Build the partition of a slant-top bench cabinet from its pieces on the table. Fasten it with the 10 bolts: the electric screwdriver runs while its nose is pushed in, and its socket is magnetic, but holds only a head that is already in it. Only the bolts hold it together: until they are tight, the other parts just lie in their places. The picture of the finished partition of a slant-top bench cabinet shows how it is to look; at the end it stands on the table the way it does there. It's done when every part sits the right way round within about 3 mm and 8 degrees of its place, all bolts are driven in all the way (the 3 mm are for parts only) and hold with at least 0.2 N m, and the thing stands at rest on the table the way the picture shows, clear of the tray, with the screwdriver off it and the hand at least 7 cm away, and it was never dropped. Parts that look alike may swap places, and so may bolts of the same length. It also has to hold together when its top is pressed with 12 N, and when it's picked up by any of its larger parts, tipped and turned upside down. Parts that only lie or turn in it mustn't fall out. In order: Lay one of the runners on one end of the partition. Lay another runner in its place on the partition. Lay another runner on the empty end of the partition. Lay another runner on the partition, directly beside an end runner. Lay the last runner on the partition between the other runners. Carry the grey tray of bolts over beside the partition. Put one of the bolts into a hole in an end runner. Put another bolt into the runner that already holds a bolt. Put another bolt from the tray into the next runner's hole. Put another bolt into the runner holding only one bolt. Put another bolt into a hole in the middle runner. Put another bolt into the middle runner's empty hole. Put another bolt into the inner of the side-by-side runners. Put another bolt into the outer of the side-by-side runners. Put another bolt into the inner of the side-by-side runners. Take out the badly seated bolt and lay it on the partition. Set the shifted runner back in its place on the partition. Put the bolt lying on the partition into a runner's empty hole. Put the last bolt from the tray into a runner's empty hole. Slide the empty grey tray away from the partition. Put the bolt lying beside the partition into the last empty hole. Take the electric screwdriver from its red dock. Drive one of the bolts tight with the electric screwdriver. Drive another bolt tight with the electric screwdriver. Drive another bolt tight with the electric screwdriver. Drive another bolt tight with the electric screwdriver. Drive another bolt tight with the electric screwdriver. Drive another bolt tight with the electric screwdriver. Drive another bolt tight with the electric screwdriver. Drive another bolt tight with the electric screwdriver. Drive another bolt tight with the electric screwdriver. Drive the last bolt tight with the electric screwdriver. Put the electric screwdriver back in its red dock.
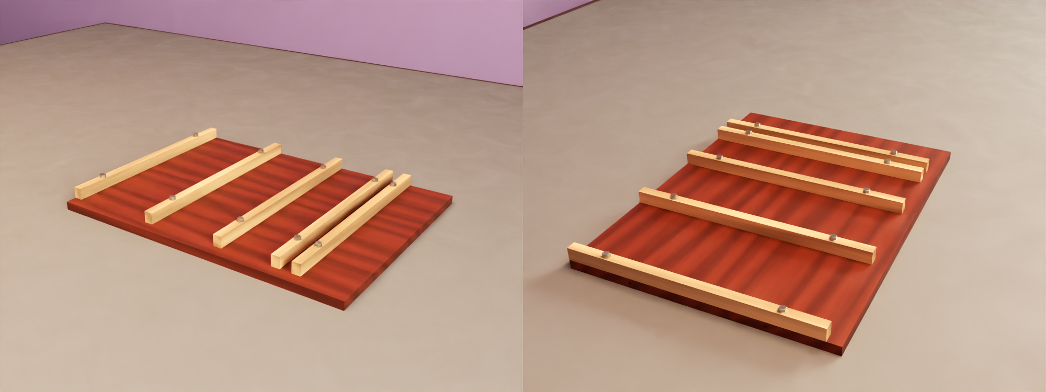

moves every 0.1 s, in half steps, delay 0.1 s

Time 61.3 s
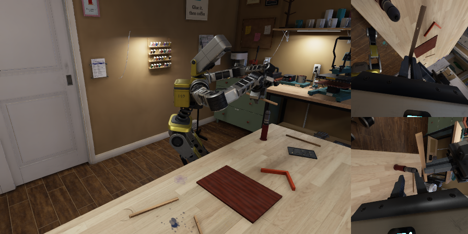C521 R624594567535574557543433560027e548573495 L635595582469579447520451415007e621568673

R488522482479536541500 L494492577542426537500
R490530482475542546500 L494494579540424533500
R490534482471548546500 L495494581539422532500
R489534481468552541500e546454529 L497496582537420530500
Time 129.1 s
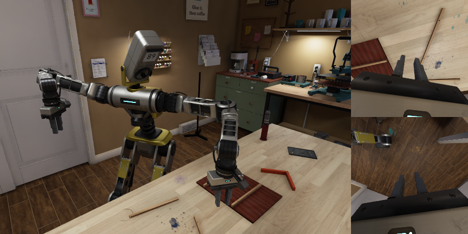C521 R362607482500600500489500401027e326556544 L541640402500600500402500479024e555578472

hold
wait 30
L497504497
L491510495
L484520485
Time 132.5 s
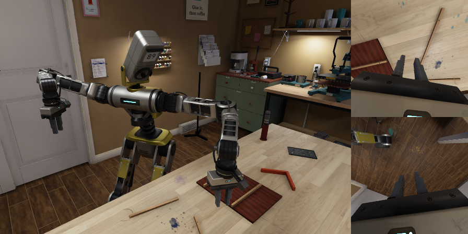C521 R362607482500600500489500401027e326556544 L541640402500600499402499480024e555578472

L477530477
L471538469
L465542467
L461546465
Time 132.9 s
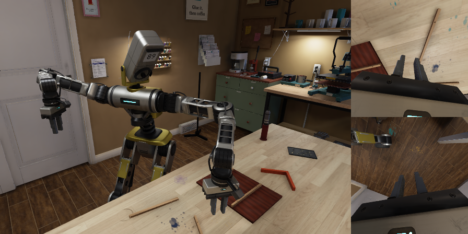C521 R362607482500600500489500401027e326556544 L536647397500600500402500480024e550578467

L460548467
L461546471
L469542475
L478538483
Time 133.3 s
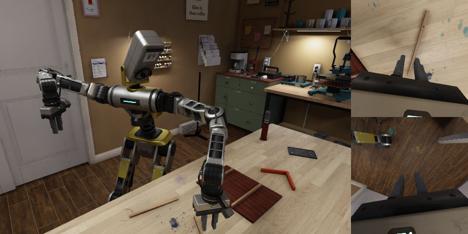C521 R362607482500600500489500401027e326556544 L527657390500600500402500480024e540582458

L485532490
L493528493
L499524499
L500520503
